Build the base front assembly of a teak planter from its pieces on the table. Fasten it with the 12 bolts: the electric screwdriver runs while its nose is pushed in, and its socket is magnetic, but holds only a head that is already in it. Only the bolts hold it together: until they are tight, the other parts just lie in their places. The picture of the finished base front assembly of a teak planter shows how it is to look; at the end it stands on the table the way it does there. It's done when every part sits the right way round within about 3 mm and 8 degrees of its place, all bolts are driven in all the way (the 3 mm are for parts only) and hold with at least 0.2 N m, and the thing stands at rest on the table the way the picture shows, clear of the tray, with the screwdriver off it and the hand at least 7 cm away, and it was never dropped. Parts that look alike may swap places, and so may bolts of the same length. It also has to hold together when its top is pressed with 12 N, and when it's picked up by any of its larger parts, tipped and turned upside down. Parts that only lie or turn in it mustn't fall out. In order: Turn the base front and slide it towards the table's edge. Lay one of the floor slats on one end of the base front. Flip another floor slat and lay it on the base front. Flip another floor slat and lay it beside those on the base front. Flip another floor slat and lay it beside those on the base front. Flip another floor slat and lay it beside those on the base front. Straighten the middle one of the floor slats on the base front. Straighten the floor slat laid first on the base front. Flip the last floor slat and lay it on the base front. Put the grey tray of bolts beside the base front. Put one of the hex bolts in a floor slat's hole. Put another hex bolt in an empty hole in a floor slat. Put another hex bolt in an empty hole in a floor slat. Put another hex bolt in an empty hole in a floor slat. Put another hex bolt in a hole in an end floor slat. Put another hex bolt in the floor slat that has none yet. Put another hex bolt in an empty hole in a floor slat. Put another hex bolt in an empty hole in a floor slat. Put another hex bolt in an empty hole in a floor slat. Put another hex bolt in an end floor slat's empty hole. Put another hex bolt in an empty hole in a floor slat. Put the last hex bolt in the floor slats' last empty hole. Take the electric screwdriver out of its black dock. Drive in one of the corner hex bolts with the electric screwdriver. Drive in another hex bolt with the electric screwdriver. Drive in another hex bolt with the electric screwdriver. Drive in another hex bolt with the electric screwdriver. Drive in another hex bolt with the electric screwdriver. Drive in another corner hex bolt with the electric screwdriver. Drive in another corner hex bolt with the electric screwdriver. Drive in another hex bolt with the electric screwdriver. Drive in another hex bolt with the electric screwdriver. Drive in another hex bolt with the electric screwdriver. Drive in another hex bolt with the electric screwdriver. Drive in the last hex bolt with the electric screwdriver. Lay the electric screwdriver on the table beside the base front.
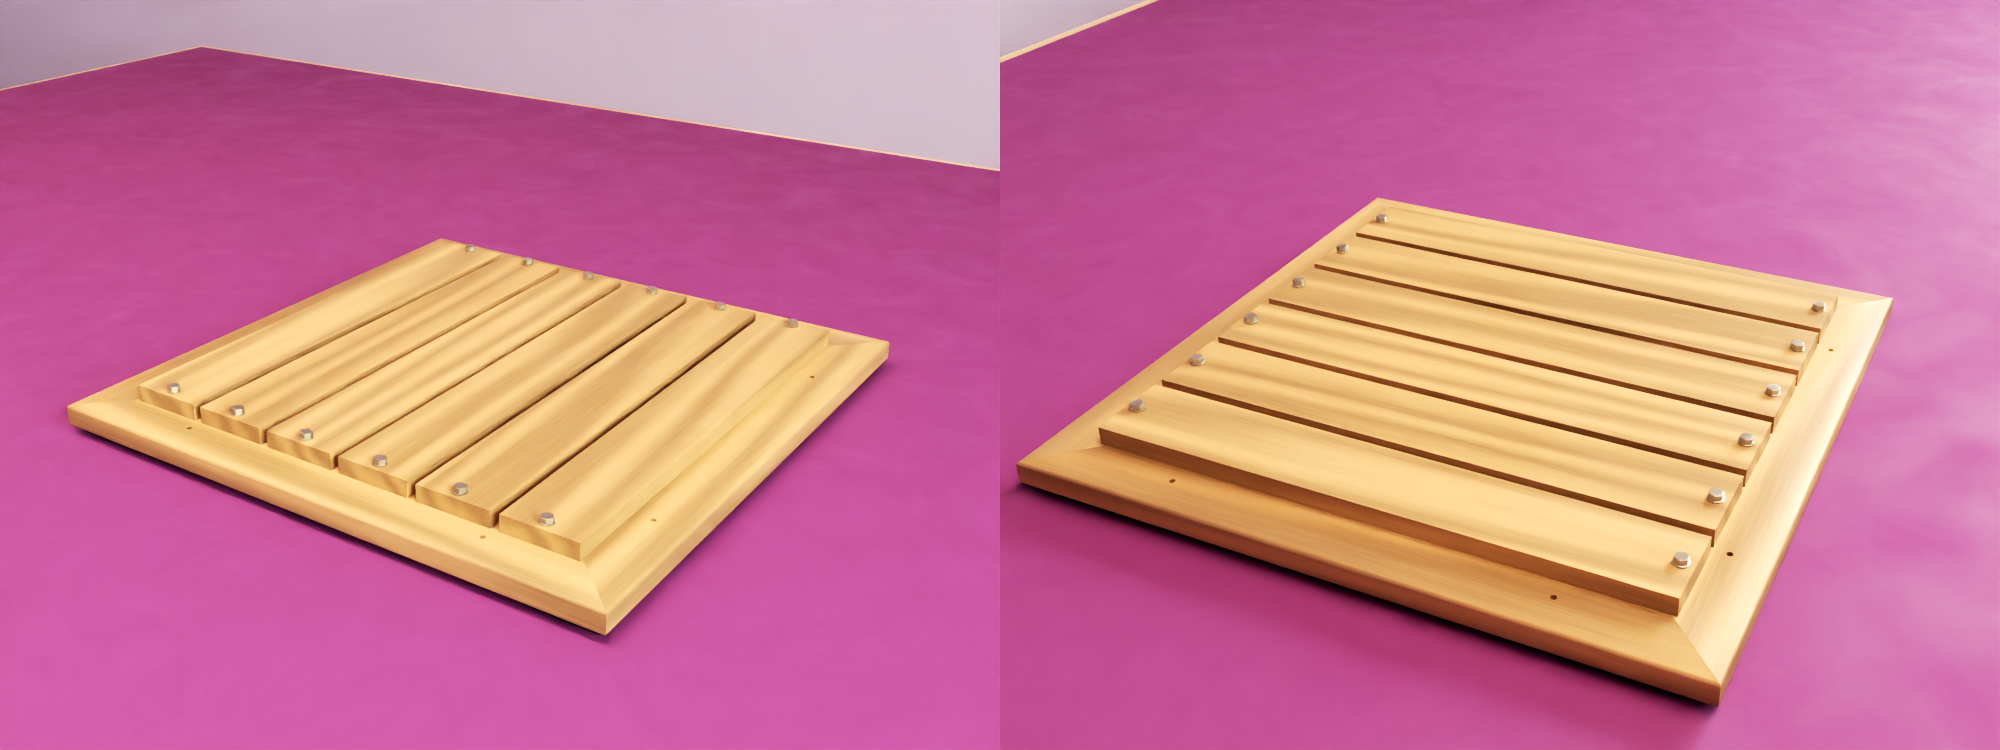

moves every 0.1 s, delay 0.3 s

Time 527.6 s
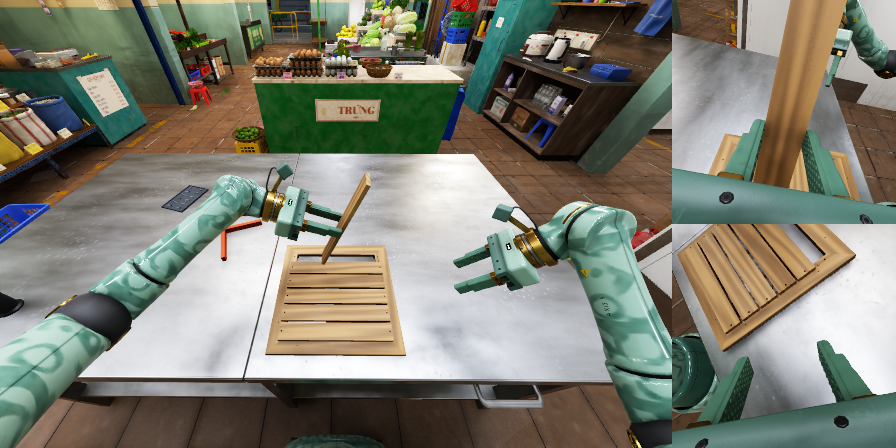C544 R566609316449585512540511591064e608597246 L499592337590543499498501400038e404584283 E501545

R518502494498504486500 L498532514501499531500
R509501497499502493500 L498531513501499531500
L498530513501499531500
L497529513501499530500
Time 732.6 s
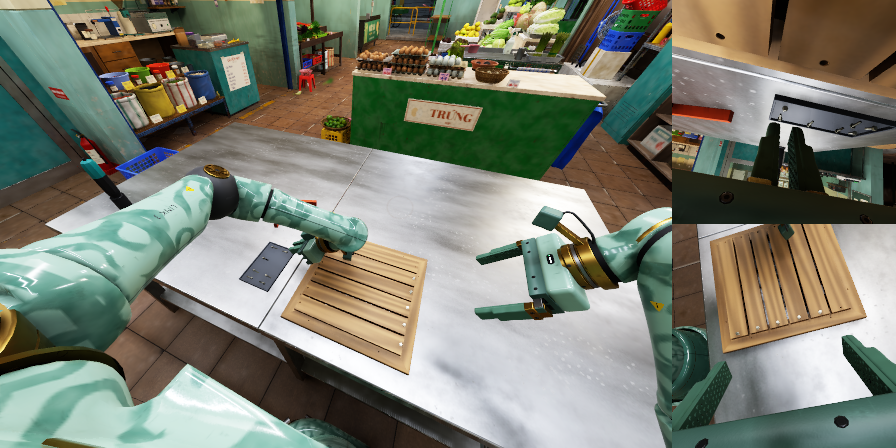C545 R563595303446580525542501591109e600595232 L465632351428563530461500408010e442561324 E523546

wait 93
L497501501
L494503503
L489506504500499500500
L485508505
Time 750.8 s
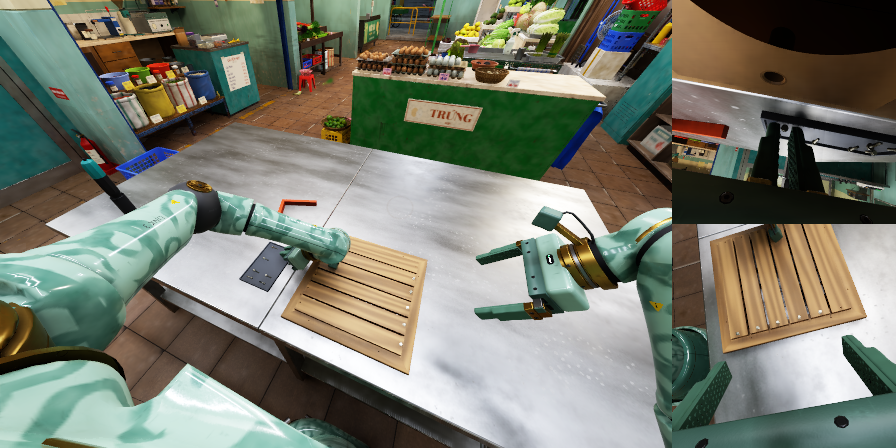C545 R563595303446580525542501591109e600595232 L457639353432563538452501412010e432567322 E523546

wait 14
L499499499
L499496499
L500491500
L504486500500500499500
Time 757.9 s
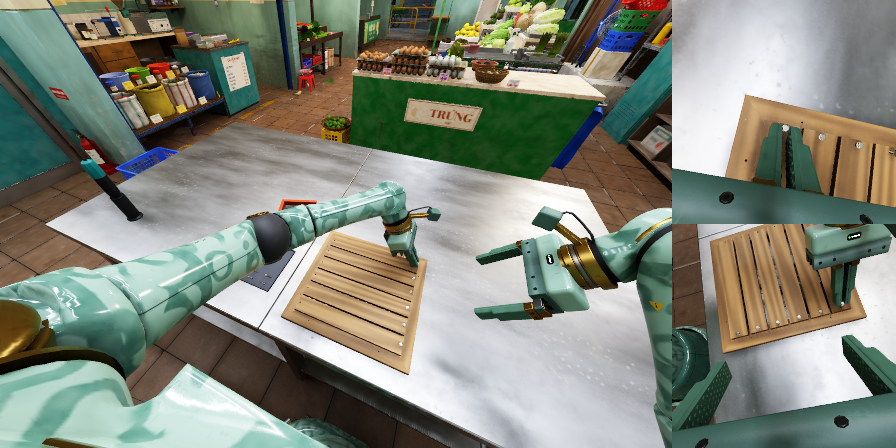C545 R563595303446580525542501591109e600595232 L552631339547585478462496407006e464578314 E523546

L500501500
L500502500
L500503500
L501504500
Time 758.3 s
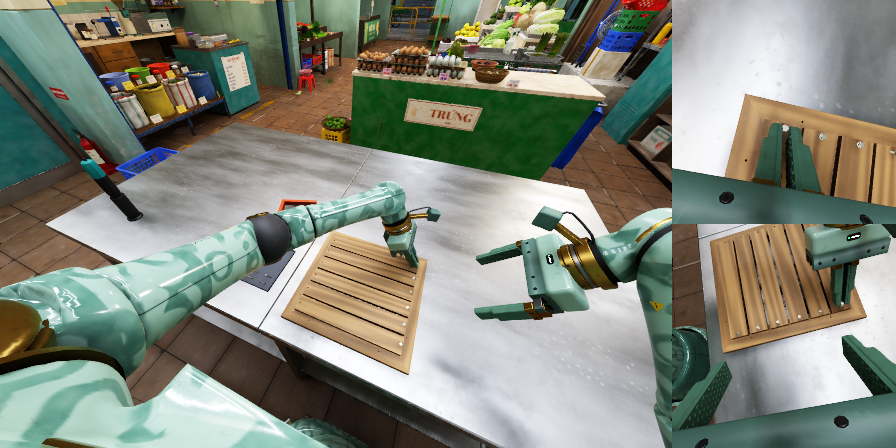C545 R563595303446580525542501591109e600595232 L552632339547585477462496407006e464578314 E523546

L501505500
L500500500
hold
hold
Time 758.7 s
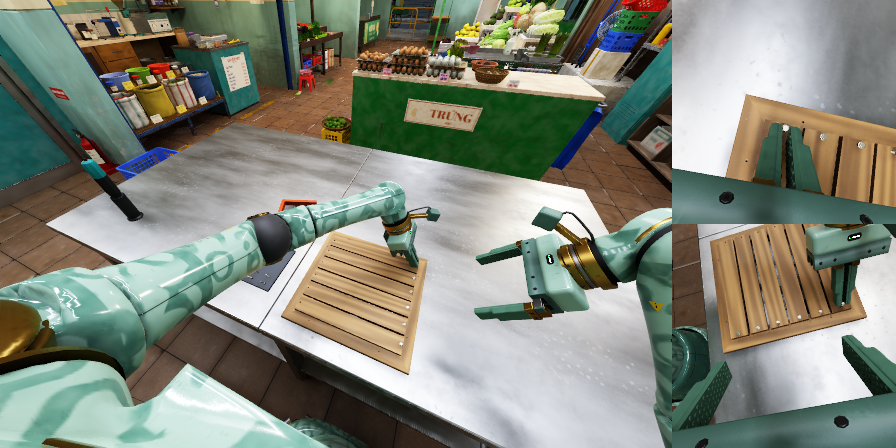C545 R563595303446580525542501591109e600595232 L552632339548585478462497407006e464578314 E523546

hold
hold
hold
hold
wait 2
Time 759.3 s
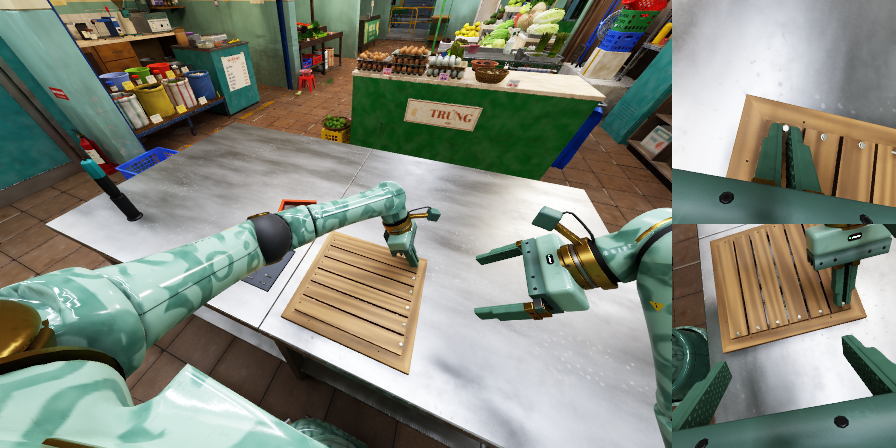C545 R563595303446580525542501591109e600595232 L552632339547585478462496407006e464578314 E523546

hold
L500498499
L500497498
hold
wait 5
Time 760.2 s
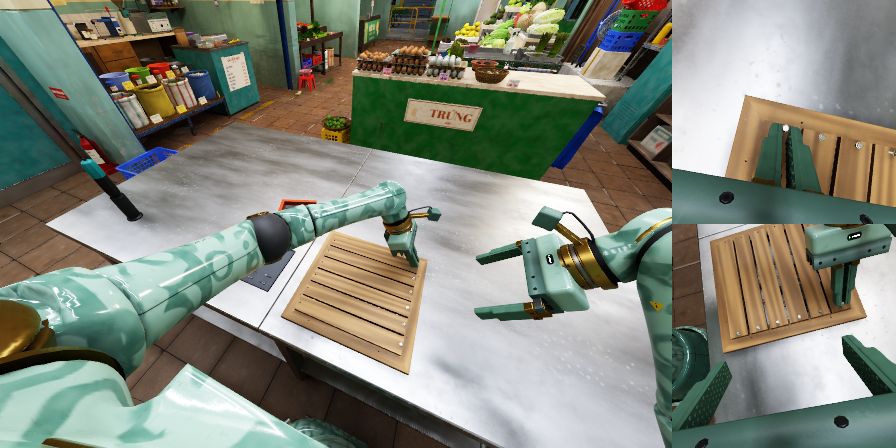C545 R563595303446580525542501591109e600595232 L552631339547585478462496407006e464578314 E523546

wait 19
L500499500501500500500
L500499500502501499500
L500500500504501498500
L499500500505500498500
L499500500505500498500
L499500500503500498500
L500500500502500499500
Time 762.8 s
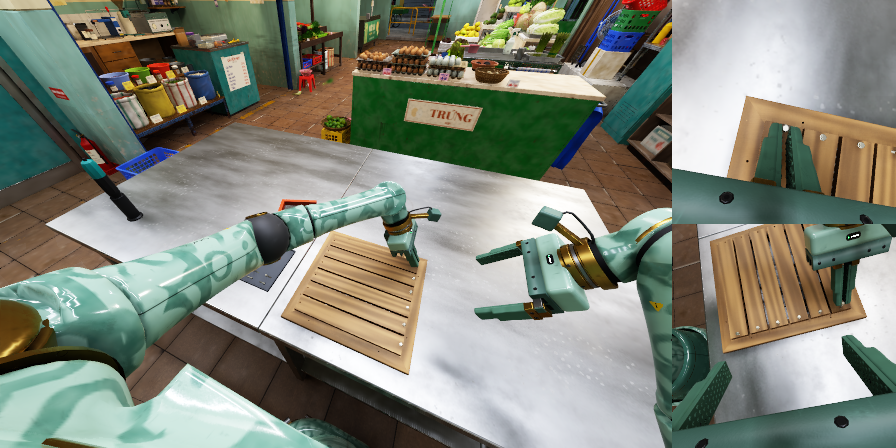C545 R563595303446580525542501591109e600595232 L552631339548585480462500408006e463578314 E523546

L500501500
hold
L500501499
hold
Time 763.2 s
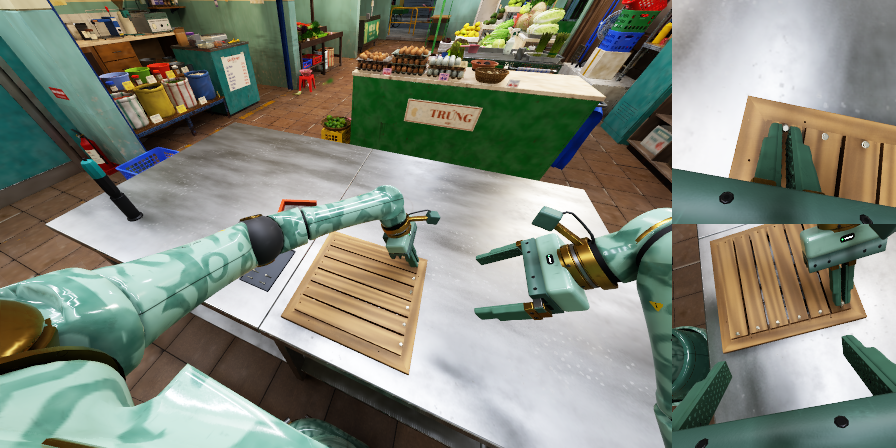C545 R563595303446580525542501591109e600595232 L552631339550585485462506408006e460579314 E523546

L500501500
L500502500
L500502500
L500501500
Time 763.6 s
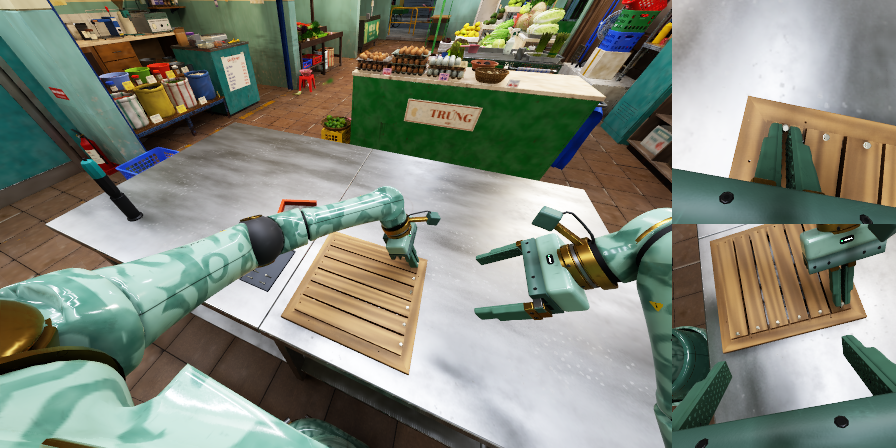C545 R563595303446580525542501591109e600595232 L552632339550585485462506408006e460580314 E523546

L499501500
hold
L500500499
L500500499
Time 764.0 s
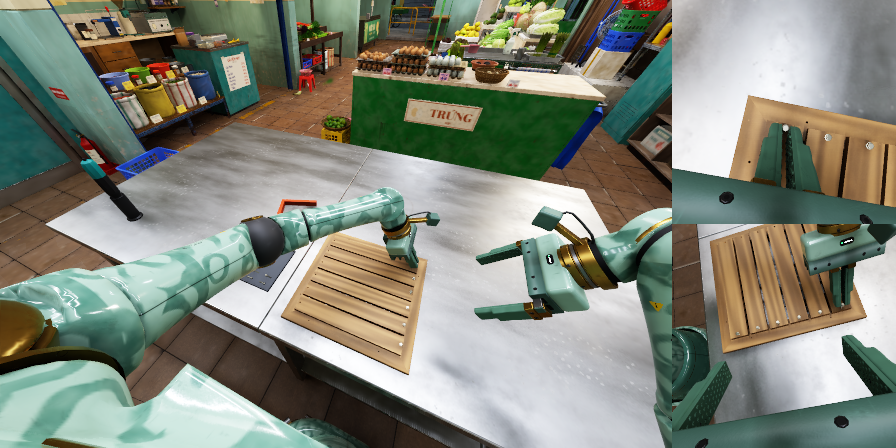C545 R563595303446580525542501591109e600595232 L552633339550585485462506408006e460580314 E523546

hold
hold
hold
hold
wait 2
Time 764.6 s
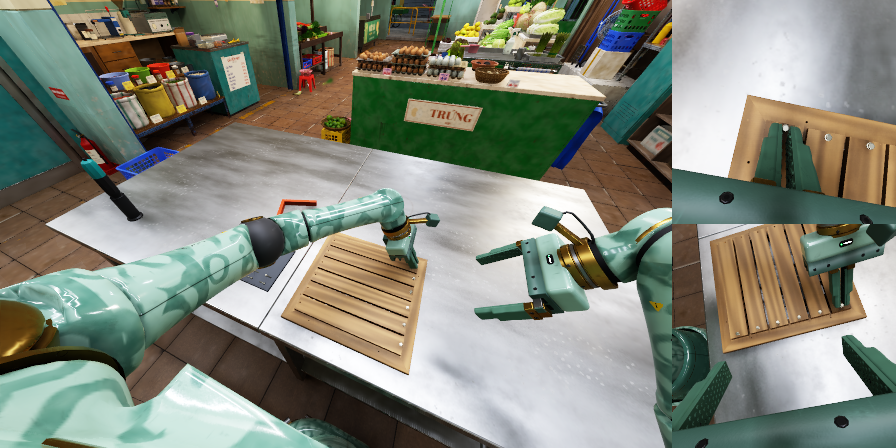C545 R563595303446580525542501591109e600595232 L552633339550585485462506408006e460580313 E523546

hold
hold
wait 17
L500499500500500500514
L500499500500500500504
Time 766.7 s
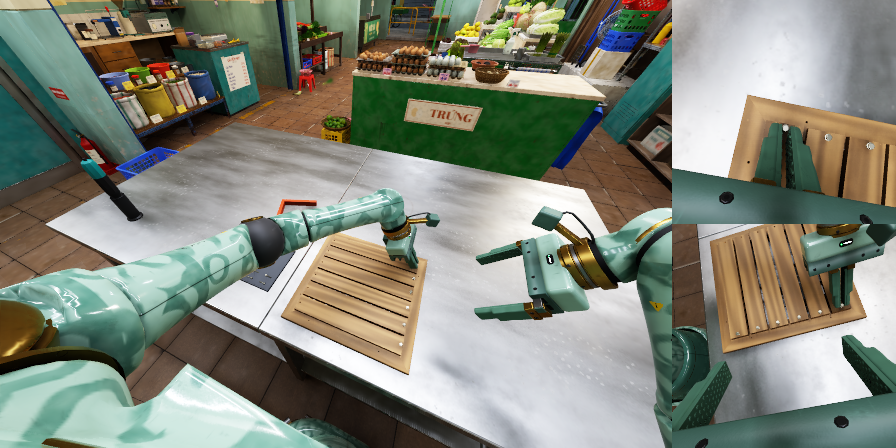C545 R563595303446580525542501591109e600595232 L552633339550585485462506408006e460580313 E523546

L500498500
L500496499
L499491500
L499486500
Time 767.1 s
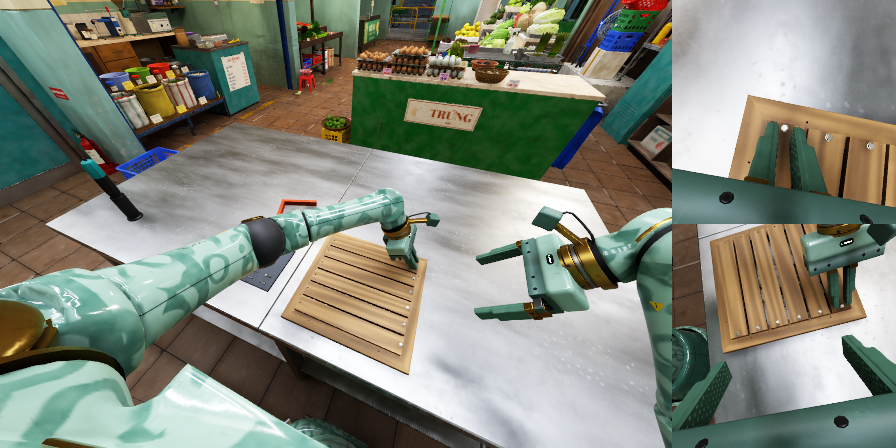C545 R563595303446580525542501591109e600595232 L552633339550585485462506408010e461580313 E523546

L495484500497496500500
L487487500494491501500
L476491500489484502500
L464496498483477503500
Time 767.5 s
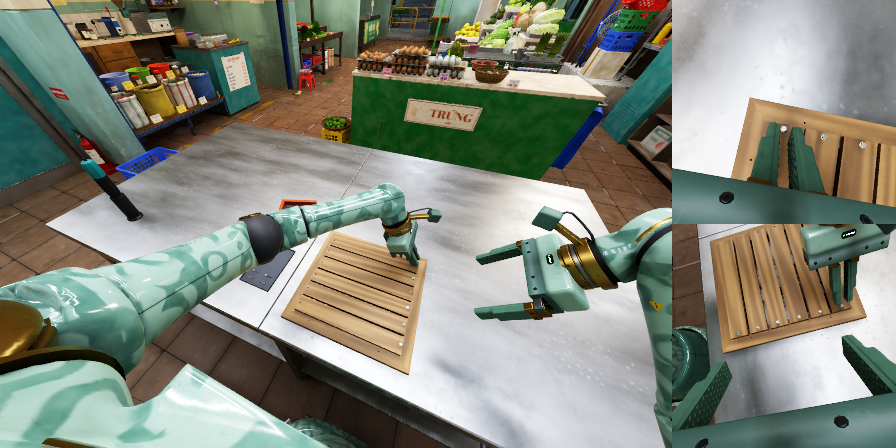C545 R563595303446580525542501591109e600595232 L551628339550585484464504407010e458578315 E523546

L458499497480473503500
L456499497479471503500
L456499498479471503500
L455500499478471504500
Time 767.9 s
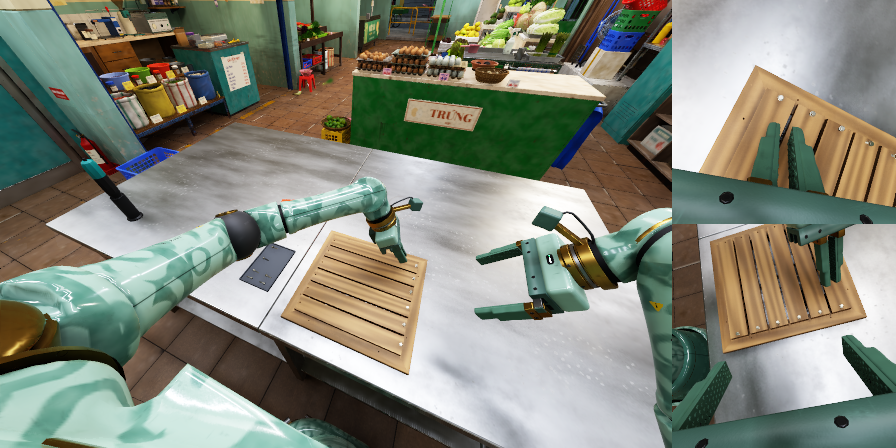C545 R563595303445580525542501591109e600595232 L538626339552583482494483402010e443580317 E523546

L455501499477472504500
L456501499478473504500
L456501498477473504500
L455501498476472505500
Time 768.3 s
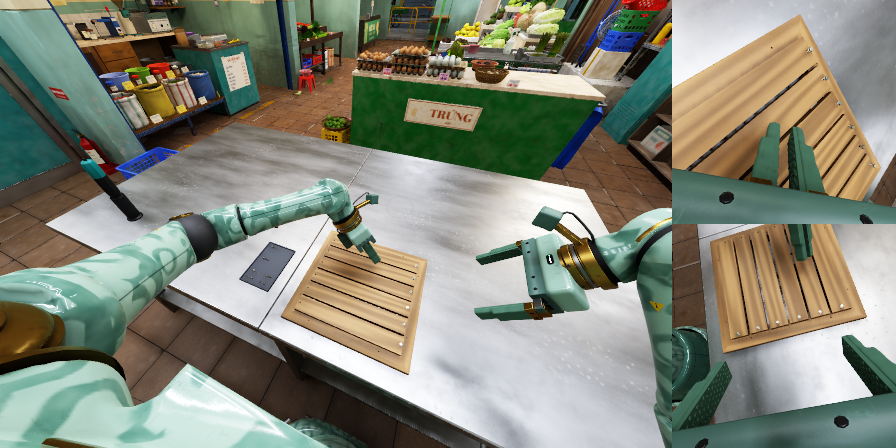C545 R563595303445580525542501591109e600595232 L518626338556580480535455418010e424580315 E523546

L455501498476473505500
L457500498477474505500
L458499498477475505500
L457498500477476506500
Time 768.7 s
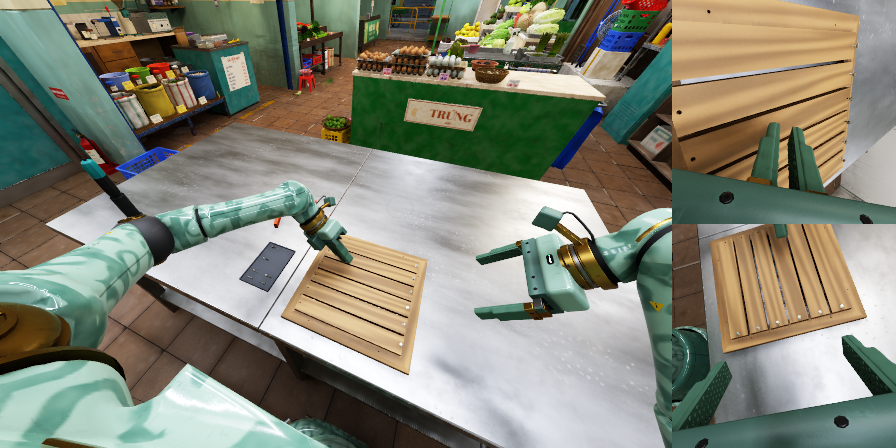C545 R563595303445580525542501591109e600595232 L499627338560577478565437457010e406576310 E523546

L456499500476476506500
L455501500474475506500
L457502499474476506500
L459502499475477506500
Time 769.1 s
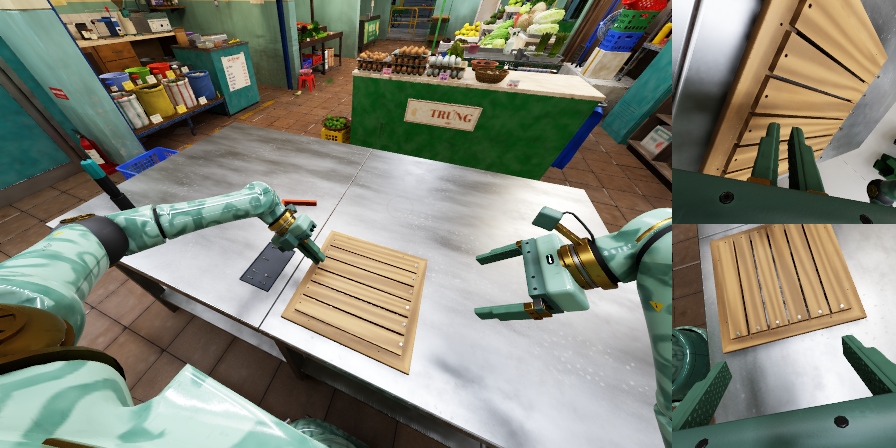C545 R563595303445580525542501591109e600595232 L480627337563573475577436507010e393570304 E523546

L459501499475477507500
L457500500474477508500
L457500500473478508500
L458500499474478507500
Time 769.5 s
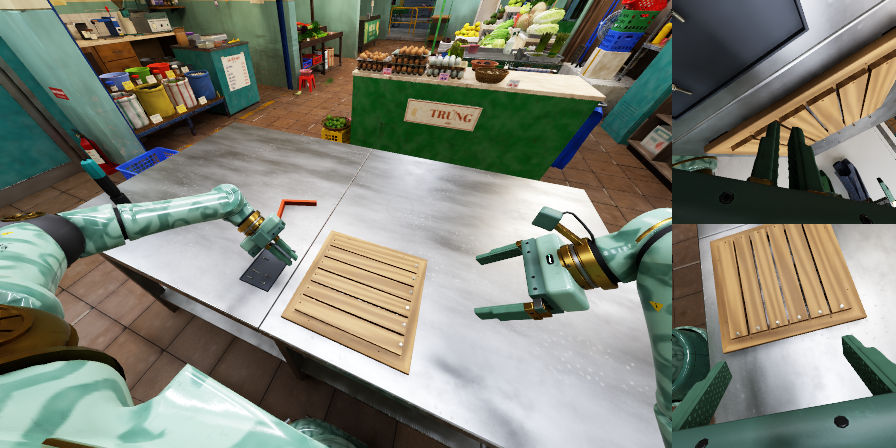C545 R563595303445580525542501591109e600595232 L462628335567569471570455555010e384564298 E523546

L463503499477481506500
L471507500482485505500
L481510501488490504500
L491510500
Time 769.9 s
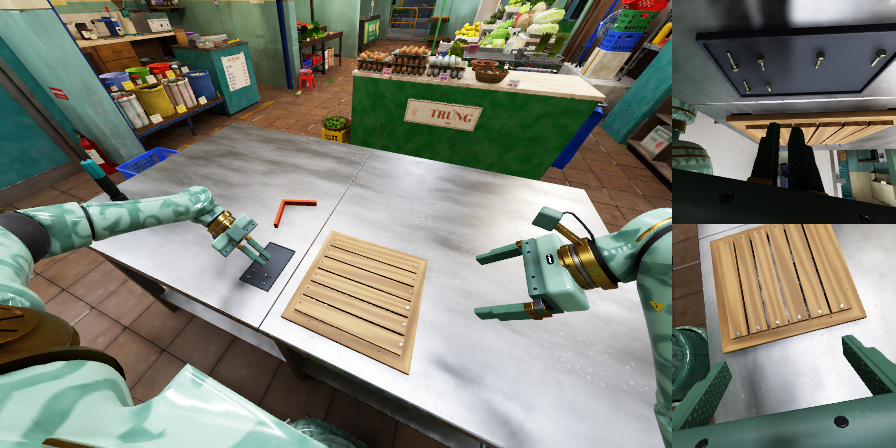C545 R563595303446580525542501591109e600595232 L444628335570564468550489586010e379559294 E523546

L497507500499499500500
L499503500500500500500
hold
hold
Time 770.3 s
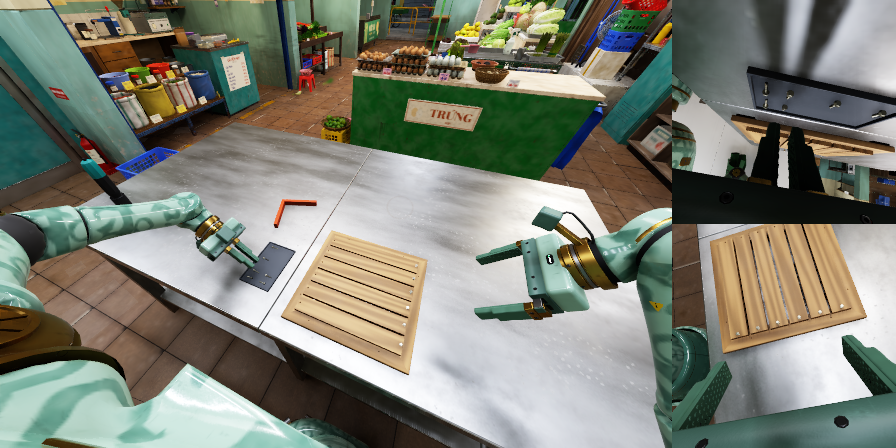C545 R563595303446580525542501591109e600595232 L439632334571562467542500591010e379560294 E523546

hold
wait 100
L502501499
L505504497500499500500
L509507495500498500500
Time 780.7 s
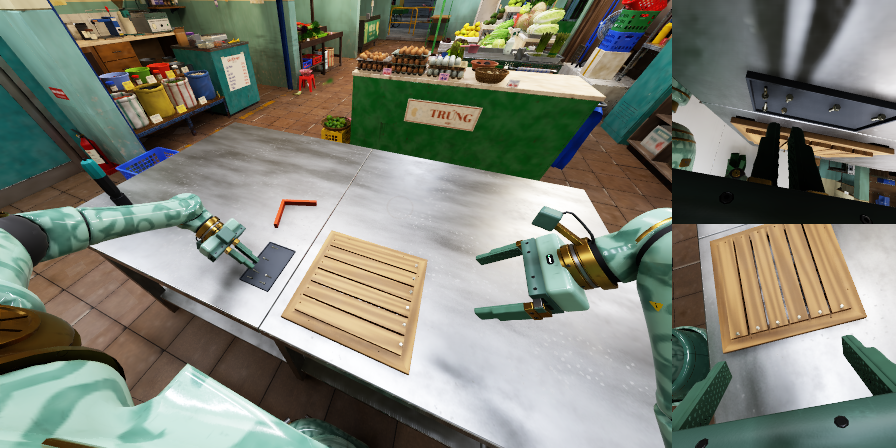C545 R563595303446580525542501591109e600595232 L439632335571563467542500591010e380561294 E523546

L513512494500497500500
L515514493500497500500
L513511494
L508507496500499500500
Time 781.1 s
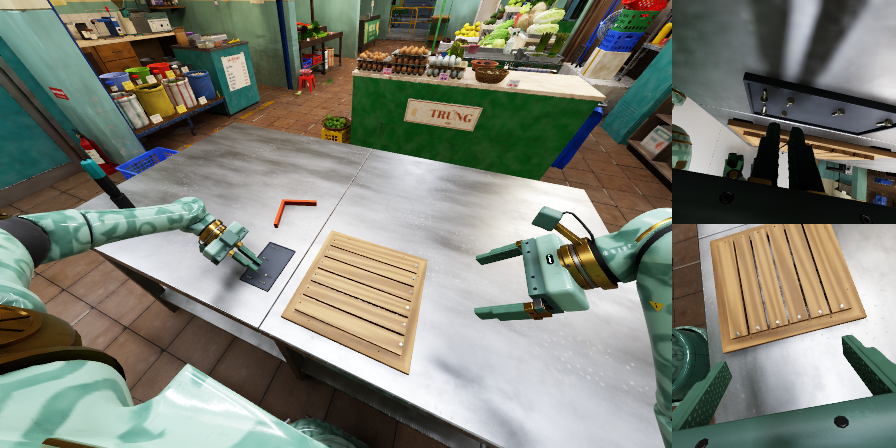C545 R563595303446580525542501591109e600595232 L442635333571563469540500591010e380561294 E523546

L505504497
L503502498
hold
hold
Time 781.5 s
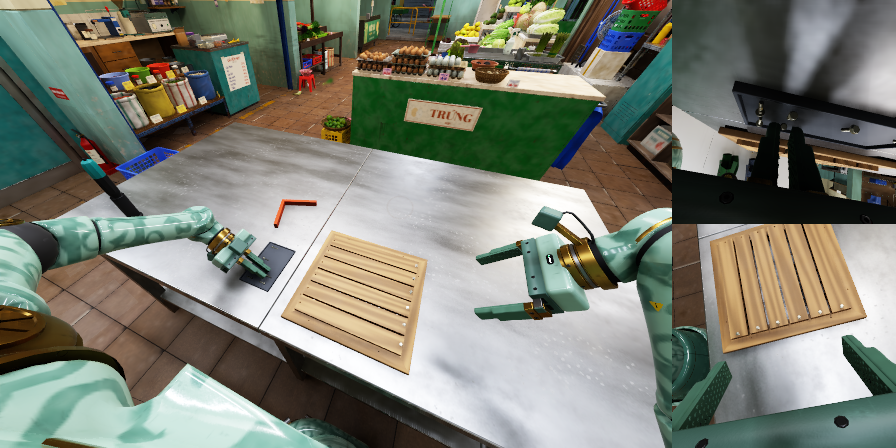C545 R563595303446580525542501591109e600595232 L447639331572563470538500592010e381564294 E523546

hold
L500501500500500500490
hold
hold
hold
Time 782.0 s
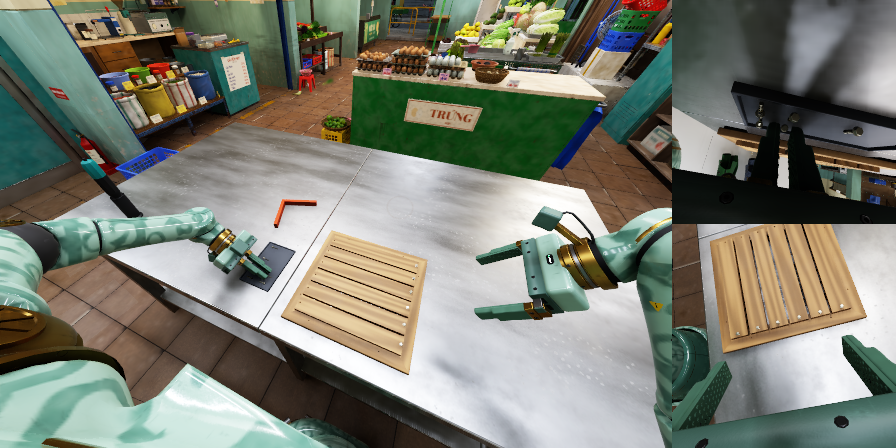C545 R563595303446580525542501591109e600595232 L447639331572563470538500592010e381564294 E523546

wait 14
L500499499
L500496499
L500491499501500500500
L500484499503501500500
L502482499506502501500
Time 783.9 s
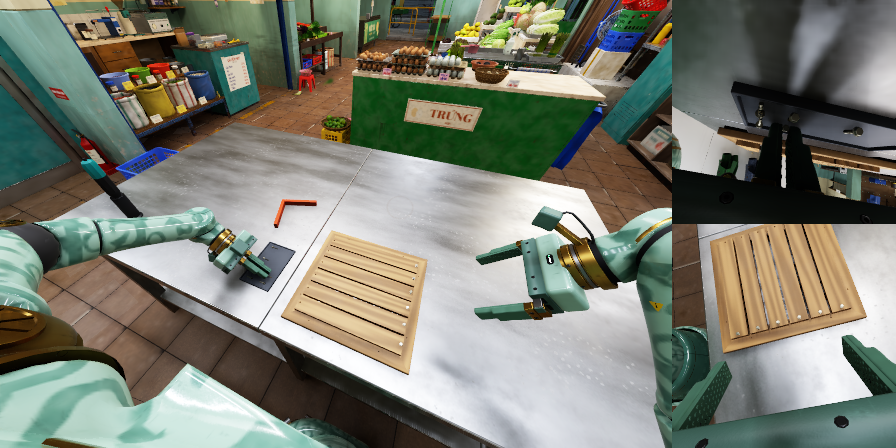C545 R563595303446580525542501591109e600595232 L447639331572563470538500592006e381564294 E523546

L509485498514506502500
L516490498523509503500
L520493498530512505500
L522494499533514506500
